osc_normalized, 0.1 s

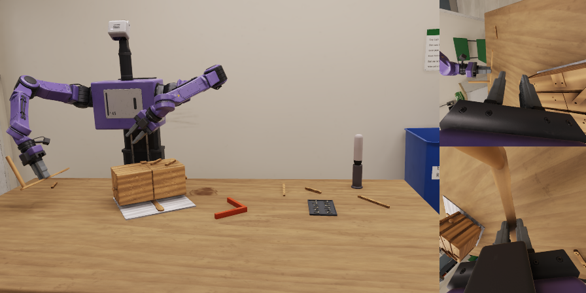R 594 -185 876, 7 44 -90, -25 -86 -44, 17. L 473 164 1011, -5 -73 -68, 10 67 -73, 30. Base. Camera 2069 773 1324, -97 -15 -21, -14 99 -4

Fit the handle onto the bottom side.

[-0.068, 0.089, 0.090, 0.139, -0.023, 0.025, 1.00, -0.048, -0.080, 0.050, -0.181, 0.017, 0.020, 0.37, 0.000, 0.000, 0.000]
